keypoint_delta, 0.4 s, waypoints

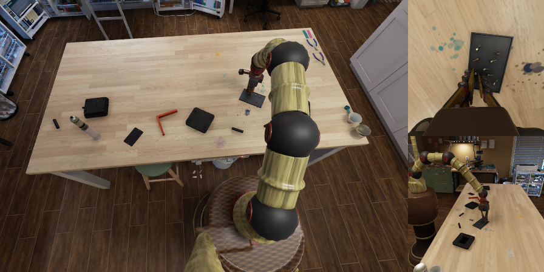R 291 940 738, 5 99 9, -28 11 -95, 10. Base. Camera 964, 0 91 42, 100 0 0

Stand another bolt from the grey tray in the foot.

R501500501498501494501500502 B500500500
